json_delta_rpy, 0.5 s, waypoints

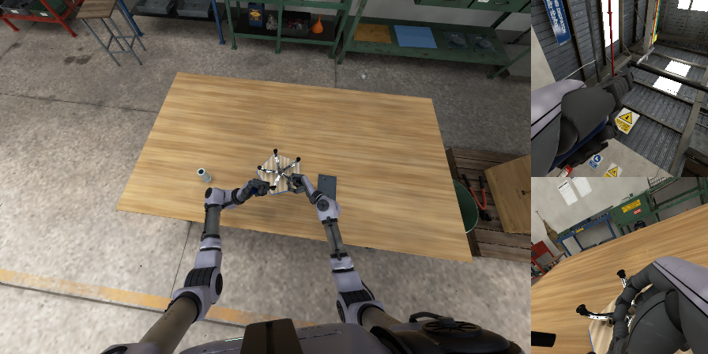R 474 -140 108, 26 84 -47, 96 -29 1, 0, tips 15 40 108, 21 51 109, 5 44 67, -12 42 60, -27 39 54. L 365 -31 301, -62 -71 34, -71 31 -63, 0, tips 66 -94 79, 21 -43 76, 5 -41 74, -11 -38 72, -28 -44 73. Base. Camera 215 -7 890, 36 -4 -93, -12 -99 0

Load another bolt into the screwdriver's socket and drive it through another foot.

{"right": {"position": {"x": -4.5, "y": 37.5, "z": 11.3}, "rotation": {"roll": 6.5, "pitch": -1.8, "yaw": -0.2}, "thumb": {"thumb_x": 1.6, "thumb_y": 2.9, "thumb_z": -1.1}, "index": {"index_x": 0.0, "index_y": -4.5, "index_z": -2.8}, "middle": {"middle_x": 0.0, "middle_y": -0.2, "middle_z": -0.5}, "ring": {"ring_x": 0.0, "ring_y": 0.0, "ring_z": 0.1}, "little": {"little_x": -0.3, "little_y": 0.1, "little_z": -0.4}}, "left": {"position": {"x": 0.0, "y": -0.1, "z": 0.4}, "rotation": {"roll": 0.1, "pitch": -0.3, "yaw": 0.0}, "thumb": {"thumb_x": -2.2, "thumb_y": -1.2, "thumb_z": 0.1}, "index": {"index_x": 0.1, "index_y": -0.9, "index_z": -3.3}, "middle": {"middle_x": 0.0, "middle_y": -1.2, "middle_z": -4.2}, "ring": {"ring_x": -0.1, "ring_y": -1.8, "ring_z": -4.3}, "little": {"little_x": -0.3, "little_y": -0.5, "little_z": -1.2}}, "base": {"forward": 0.2, "left": 0.1, "turn_left": 0.0}}
